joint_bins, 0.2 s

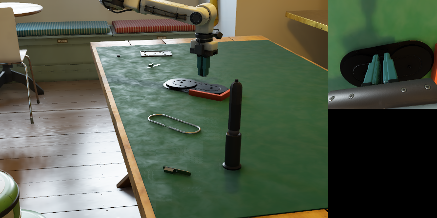R joints -65 69 101 95 112 82 -80, 834 196 54, 0 0 -100, 72 -70 0, 11. Torso joints 437. Base. Camera 320 -1609 578, 18 92 -34, 98 -19 0

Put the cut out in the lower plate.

128 127 129 128 129 127 128 0 128 128 128 128
